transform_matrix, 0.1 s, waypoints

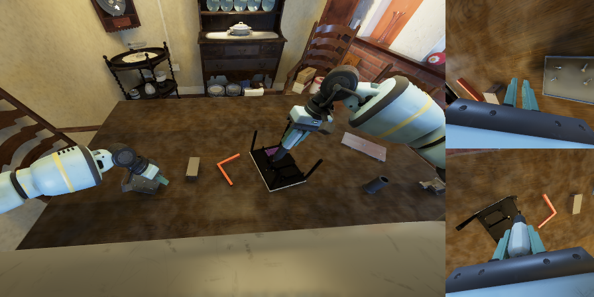R 476 -259 256, 1 23 -97, 0 97 23, 33. L 463 228 50, -1 -39 -92, 51 79 -34, 12. Base. Camera 144 -5 630, 64 -4 -77, -6 -100 0
right matrix: -1.000 0.003 0.006 0.476 0.004 0.974 0.226 -0.259 -0.006 0.226 -0.974 0.256; gripper: 0.033
left matrix: -0.860 0.511 -0.006 0.463 0.472 0.791 -0.390 0.228 -0.194 -0.338 -0.921 0.050; gripper: 0.012
base: 0.000 0.000 0.000

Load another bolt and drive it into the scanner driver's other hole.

right matrix: -1.000 0.002 0.008 0.490 0.003 0.982 0.187 -0.308 -0.008 0.187 -0.982 0.258; gripper: 0.022
left matrix: -0.432 0.902 -0.011 0.473 0.869 0.413 -0.273 0.273 -0.242 -0.127 -0.962 0.051
